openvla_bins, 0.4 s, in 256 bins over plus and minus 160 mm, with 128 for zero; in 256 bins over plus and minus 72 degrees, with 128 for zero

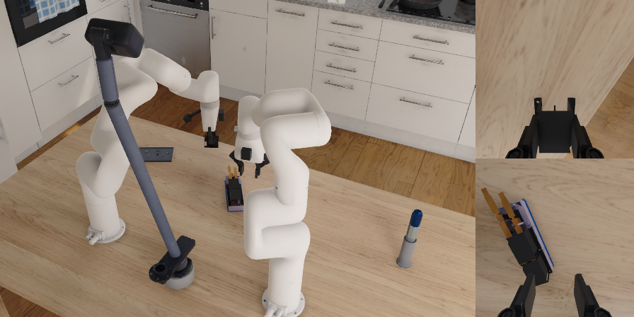R 41 40 1779, 1 81 59, 96 16 -22, 48. L -108 -93 2065, 0 80 60, 3 -60 80, 37. Camera 1240, 0 -80 -60

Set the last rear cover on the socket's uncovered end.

188 133 88 129 169 157 137 147 137 80 128 159 150 1
